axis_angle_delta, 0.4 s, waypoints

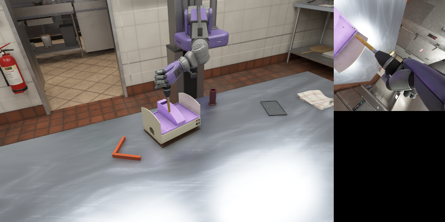R 674 -534 303, -58 -77 -25, 81 -54 -21, 0, tips 37 65 102, 19 31 76, 6 29 74, -8 26 68, -20 28 64. Base. Camera 1529 -763 711, -80 26 -53, 35 93 -6

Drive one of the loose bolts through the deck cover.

position: 1.2 -2.1 -3.8; rotation: -0.18 0.49 0.85 5.9; thumb: -0.3 0.8 -0.4; index: 0.0 -0.1 -2.4; middle: 0.0 0.0 -0.3; ring: 0.0 0.1 -1.3; little: 0.4 0.2 -0.4
